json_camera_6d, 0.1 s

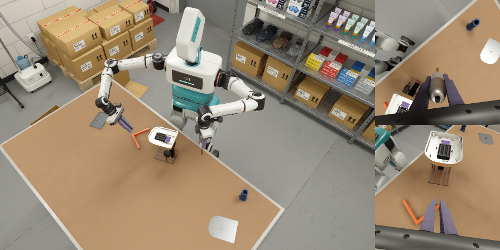R -368 28 1778, 55 63 55, -29 76 -59, 12. L 84 101 1539, 0 62 79, 29 75 -59, 33. Base. Camera 1615, 0 -61 -79
{"right": {"position": [-0.368, 0.028, 1.778], "rotation": [0.784, -0.165, -0.598, -0.288, 0.758, -0.586], "gripper": 0.012}, "left": {"position": [0.084, 0.101, 1.539], "rotation": [0.958, -0.227, 0.175, 0.287, 0.754, -0.591], "gripper": 0.033}, "base": [0.000, 0.000, 0.000]}

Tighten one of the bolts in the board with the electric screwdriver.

{"right": {"position": [-0.368, 0.028, 1.778], "rotation": [0.784, -0.165, -0.598, -0.288, 0.758, -0.586], "gripper": 0.012}, "left": {"position": [0.045, 0.070, 1.544], "rotation": [0.989, -0.115, 0.098, 0.151, 0.780, -0.608], "gripper": 0.000}, "base": [0.000, 0.000, 0.000]}
